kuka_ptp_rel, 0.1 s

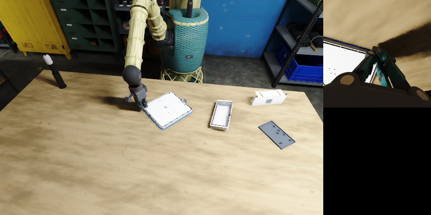R joints 147 13 -10 88 1 -63 44, 775 -403 33, -8 13 -99, -86 -51 0, 10. Torso joints 302. Base. Camera 1467 -364 750, -68 7 -73, 11 99 -1

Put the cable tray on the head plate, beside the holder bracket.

; hold
